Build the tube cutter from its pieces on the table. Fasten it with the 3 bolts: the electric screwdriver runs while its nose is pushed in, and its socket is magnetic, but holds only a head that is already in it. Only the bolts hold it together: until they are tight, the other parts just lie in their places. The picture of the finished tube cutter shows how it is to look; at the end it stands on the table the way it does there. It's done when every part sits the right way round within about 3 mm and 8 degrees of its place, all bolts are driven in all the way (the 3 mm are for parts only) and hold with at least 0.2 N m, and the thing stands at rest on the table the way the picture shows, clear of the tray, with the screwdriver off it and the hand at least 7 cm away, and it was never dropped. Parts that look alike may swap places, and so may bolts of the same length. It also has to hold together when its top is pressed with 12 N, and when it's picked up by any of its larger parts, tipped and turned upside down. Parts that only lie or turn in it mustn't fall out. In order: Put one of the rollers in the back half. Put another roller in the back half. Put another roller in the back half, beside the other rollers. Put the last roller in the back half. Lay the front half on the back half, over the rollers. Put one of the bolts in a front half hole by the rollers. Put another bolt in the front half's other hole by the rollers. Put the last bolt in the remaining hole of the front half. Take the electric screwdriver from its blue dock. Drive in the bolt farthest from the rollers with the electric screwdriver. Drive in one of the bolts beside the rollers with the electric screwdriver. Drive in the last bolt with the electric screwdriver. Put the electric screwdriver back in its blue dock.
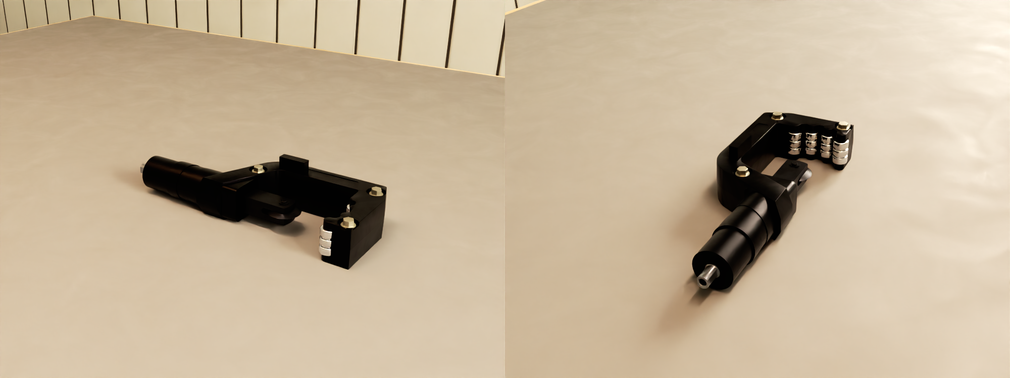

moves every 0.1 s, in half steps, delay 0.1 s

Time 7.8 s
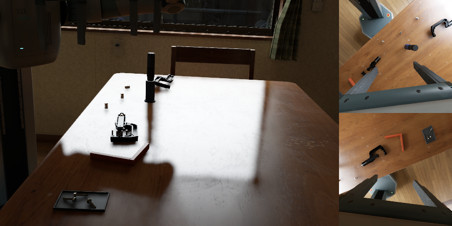C518 R426548539500600500443500417128e370518488 L481548628500600500556500583128e505518699

R498498501 L498498501
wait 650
B500494506
B501484516
B501472528
B502461538
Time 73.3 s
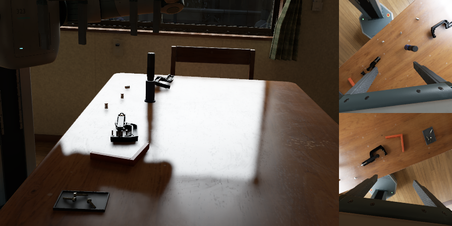C518 R427548539499600499445499416128e372518485 L480548629500600500555500584128e502518700

B503452548
B504445555
B505440561
B505437564
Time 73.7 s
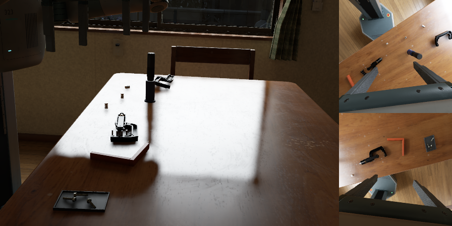C518 R431548532500600500458500409128e384518472 L471548629500600500542500591128e484518703

B505435566
B506436565
B505439562
B504444556
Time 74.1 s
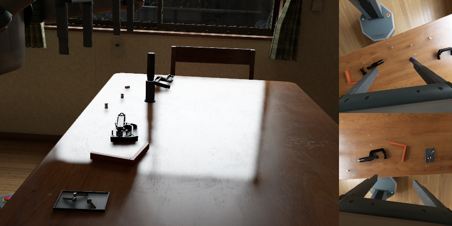C518 R439548525500600500476500403128e405518458 L459548628500600500524500597128e457518703

B503451549
B503460540
B502471530
B501482520
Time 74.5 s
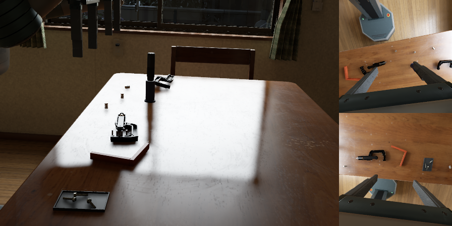C518 R446548520500600500491500400128e423518449 L450547624500600500509500600128e436518699

B500492508
hold
hold
hold
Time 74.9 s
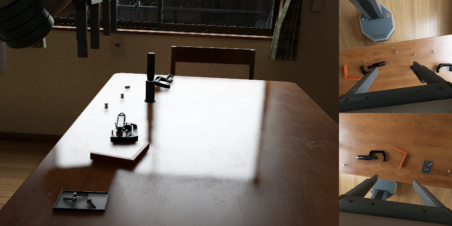C518 R448548520500600500495500400128e427518447 L448548624500600500505500600128e432518698

hold
hold
hold
hold
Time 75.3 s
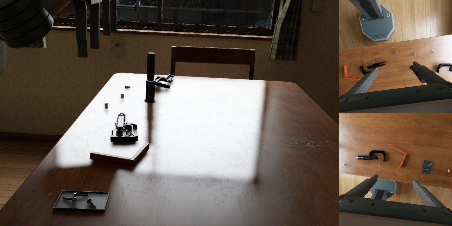C518 R448548520500600500495500400128e427518447 L448548624500600500505500600128e432518698

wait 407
L498500501500500500460
L498506510499498498460e489496514
L500516524500494496460e471490533
L502530549500490489460e440482562
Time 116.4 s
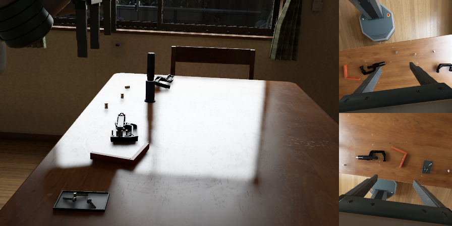C518 R448548520500600500495500400128e427518447 L448548625500600500505500600088e431518699

L505542575501484487460e414480582
L506550596499480483486e394484596
L505558605500478480500
L506564607502478479500e395532584
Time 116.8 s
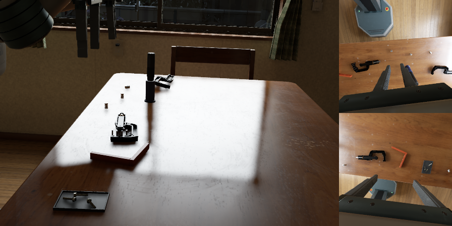C518 R447548520500600500495500400128e427518447 L449555636507600501496499600036e418514712

L508568606502478479500
L510568605503478481500
L512566604504476480500
L510566605506476480500
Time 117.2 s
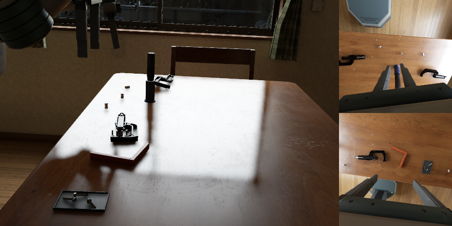C518 R448548520500600500495500400128e427519447 L451567656519598503483500599036e399522726

L511568607506476480500
L509566610506478480500
L509566610506478480500
L509568608508476479500
